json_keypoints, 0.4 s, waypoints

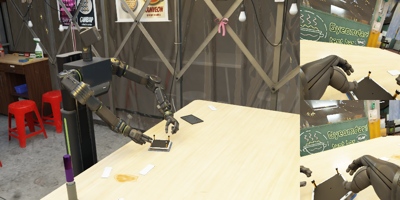R 581 -104 67, 49 66 -57, 84 -52 12, 24, tips 12 21 104, 20 58 105, 5 58 105, -8 34 55, -18 33 50. L 632 37 70, 13 -79 -60, -99 -7 -13, 24, tips 13 -21 104, 20 -58 105, 6 -57 105, -8 -34 55, -18 -33 50. Base. Camera 1543 -1431 837, -55 77 -31, 82 57 -5
{"right": {"points": [522.4, -183.5, 135.5, 562.6, -92.6, 64.8, 599.6, -115.5, 69.9], "thumb": [12.5, 21.3, 104.4], "index": [19.9, 57.6, 105.0], "middle": [5.5, 57.8, 104.9], "ring": [-8.2, 34.0, 55.3], "little": [-18.0, 33.1, 49.6]}, "left": {"points": [616.1, 132.2, 141.4, 610.2, 35.5, 67.2, 653.6, 38.5, 72.8], "thumb": [12.5, -21.0, 104.4], "index": [19.6, -57.5, 105.0], "middle": [5.6, -57.4, 105.2], "ring": [-8.0, -33.6, 55.1], "little": [-17.8, -32.7, 49.9]}, "base": [0.0, 0.0, 0.000]}

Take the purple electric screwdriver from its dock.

{"right": {"points": [520.3, -186.5, 149.8, 560.4, -96.1, 78.4, 597.3, -119.0, 83.6], "thumb": [12.5, 21.4, 104.4], "index": [19.8, 57.5, 104.8], "middle": [5.5, 57.9, 104.9], "ring": [-8.2, 34.0, 54.5], "little": [-17.9, 33.0, 49.2]}, "left": {"points": [615.9, 137.2, 154.3, 609.2, 39.9, 80.9, 652.8, 42.8, 86.3], "thumb": [12.2, -21.3, 105.0], "index": [19.6, -57.6, 105.0], "middle": [5.6, -58.2, 105.5], "ring": [-8.0, -33.6, 55.2], "little": [-17.8, -32.8, 49.5]}, "base": [0.0, -0.4, 0.001]}
